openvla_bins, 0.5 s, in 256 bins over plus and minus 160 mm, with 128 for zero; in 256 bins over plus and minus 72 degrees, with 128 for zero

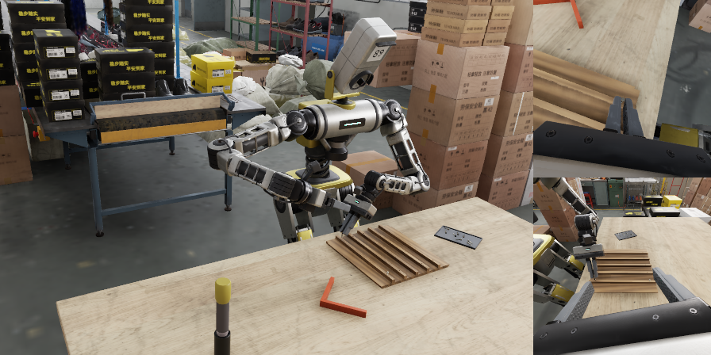R 199 80 1503, 75 28 59, 57 16 -80, 100. L 271 185 1746, -53 84 -11, -62 -30 72, 6. Base. Camera 897, 5 -92 -39

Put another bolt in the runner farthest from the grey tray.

128 128 128 128 128 128 232 128 132 129 128 128 128 0 128 128 128
